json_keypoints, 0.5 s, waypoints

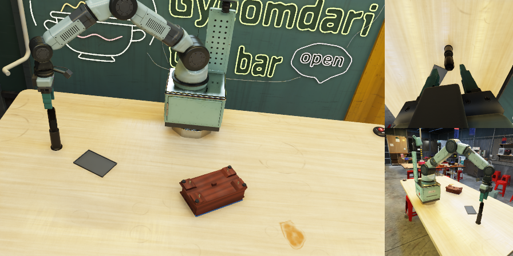R 241 -563 995, 0 1 -100, -98 -19 0, 52. Camera 1511 -35 1917, -79 2 -61, -4 99 9
{"arm": {"points": [241.3, -564.1, 1114.7, 276.4, -556.5, 994.7, 205.4, -570.0, 994.8]}}

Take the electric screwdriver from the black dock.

{"arm": {"points": [240.9, -564.6, 1071.8, 275.2, -558.1, 951.8, 205.9, -569.5, 951.9]}}
